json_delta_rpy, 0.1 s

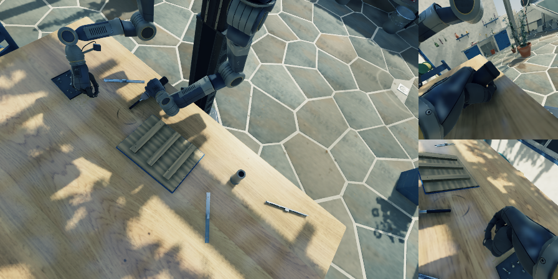R 439 -199 55, -19 20 -96, 76 65 -1, 0, tips 17 40 106, 19 51 108, 6 45 63, -10 42 56, -22 41 51. L 195 -80 -12, -32 -39 -86, 12 89 -45, 0, tips 37 -65 102, 20 -35 71, 6 -34 71, -9 -30 68, -21 -28 66. Base. Camera 665 458 907, -42 -15 -89, -63 76 17

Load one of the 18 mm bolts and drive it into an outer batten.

{"right": {"position": {"x": -6.3, "y": 21.6, "z": -3.5}, "rotation": {"roll": 0.4, "pitch": 0.4, "yaw": 7.1}}}
